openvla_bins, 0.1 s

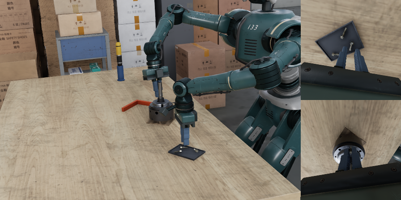R 38 -26 1768, 15 98 14, 89 -19 42, 7. L 130 152 1459, 5 94 33, -20 -31 93, 20. Base. Camera 660, -6 -94 -32

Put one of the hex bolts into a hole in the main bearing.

128 129 128 128 128 128 1 128 128 128 128 128 128 47 128 128 128
